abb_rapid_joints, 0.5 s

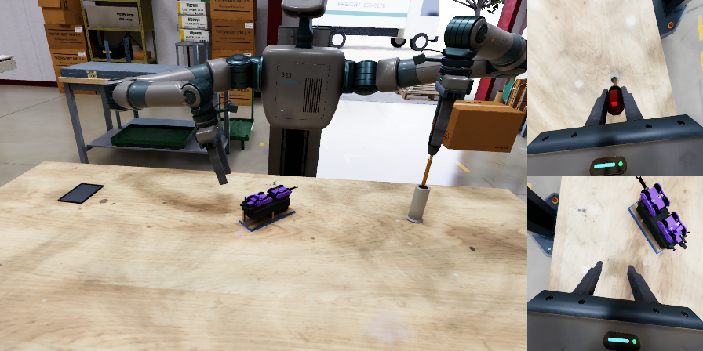R joints 74 61 -71 130 -86 84 -23, 462 -232 80, 0 28 -96, 100 1 0, 60. L joints 117 60 -96 113 109 -100 -50, 512 344 251, 0 0 -100, -97 24 -1, 30. Torso joints 578. Base. Camera 1369 -67 527, -90 -4 -44, -7 100 4
T_ROB_R: MoveAbsJ [74.4,60.8,-71.0,129.6,-86.2,83.9,-23.0], vmax, fine, tool0;
T_ROB_R: g_MoveTo 60.1;
T_ROB_L: MoveAbsJ [117.0,59.7,-96.4,112.8,109.1,-100.1,-50.0], vmax, fine, tool0;
T_ROB_L: g_MoveTo 30.3;
Set_torso [578.0];
Set_base [0.0,0.0,0.0];

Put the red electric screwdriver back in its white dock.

T_ROB_R: MoveAbsJ [74.5,60.8,-71.0,129.6,-86.1,83.9,-23.0], vmax, fine, tool0;
T_ROB_L: MoveAbsJ [110.3,61.4,-99.9,116.6,102.1,-92.6,-49.4], vmax, fine, tool0;
T_ROB_L: g_MoveTo 20.3;
Set_base [-0.1,-0.1,0.0];
